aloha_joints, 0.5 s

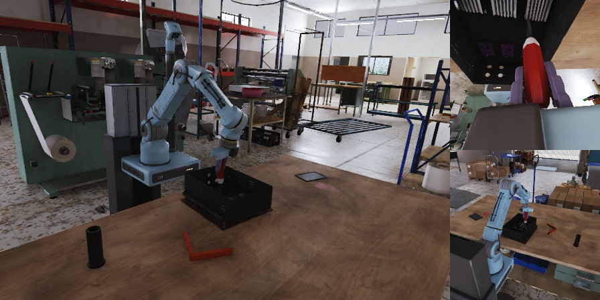R joints 1 38 0 87 -25 78 -36, 587 -22 185, -20 -5 -98, 25 -97 0, 27. Torso joints 482. Base. Camera 1338 -778 559, -67 69 -28, 70 71 4
[0.018, 0.663, -0.006, 1.527, -0.442, 1.364, -0.635, 0.37, 0.482, 0.000, 0.000, 0.000]

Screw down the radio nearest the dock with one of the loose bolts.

[0.018, 0.671, -0.005, 1.531, -0.437, 1.349, -0.629, 0.00, 0.481, 0.000, 0.000, 0.000]
